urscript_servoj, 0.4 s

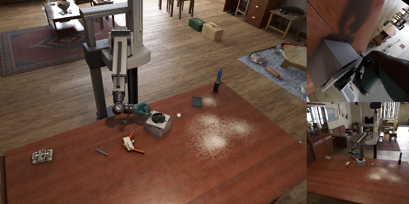R joints 26 67 88 69 -96 138, 595 -21 882, 73 68 -7, -65 66 -37, 0, tips 18 41 104, 20 54 103, 6 32 75, -8 29 67, -17 31 60. Torso joints 678. Base. Camera 1515 -552 1919, -65 38 -66, 48 88 3
servoj([0.4482, 1.1625, 0.088, 1.2091, -1.6799, 2.4086])
rq_move(255)
set_thumb([0.018, 0.041, 0.104])
set_index([0.020, 0.054, 0.103])
set_middle([0.006, 0.032, 0.075])
set_ring([-0.008, 0.029, 0.067])
set_little([-0.017, 0.031, 0.060])
set_torso([0.678])
set_base([0.000, 0.000, 0.0000])

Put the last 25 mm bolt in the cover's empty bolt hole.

servoj([0.4637, 1.1441, 0.095, 1.2383, -1.7121, 2.4096])
set_thumb([0.018, 0.043, 0.102])
set_index([0.020, 0.052, 0.101])
set_middle([0.006, 0.033, 0.075])
set_ring([-0.008, 0.029, 0.066])
set_little([-0.016, 0.031, 0.060])
